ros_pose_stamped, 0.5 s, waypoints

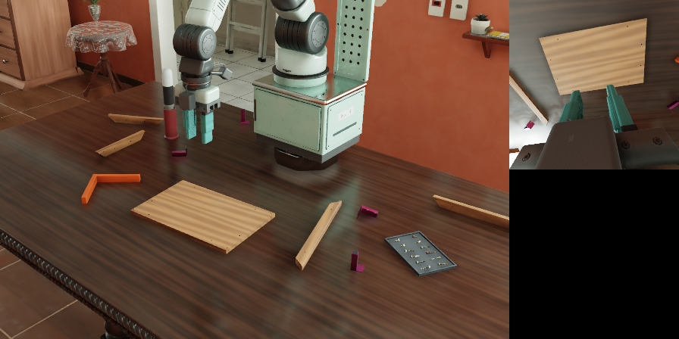R 450 13 229, 0 -1 -100, 11 -99 1, 38. Camera 1365 983 815, -67 -58 -46, -65 76 0
pose: {position: {x: 0.4503, y: 0.0133, z: 0.2289}, orientation: {x: 0.998, y: 0.057, z: 0.001, w: 0.003}}
gripper: {position: 0.0378}

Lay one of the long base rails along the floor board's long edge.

pose: {position: {x: 0.3514, y: 0.1698, z: 0.1407}, orientation: {x: 0.994, y: 0.107, z: -0.001, w: 0.001}}
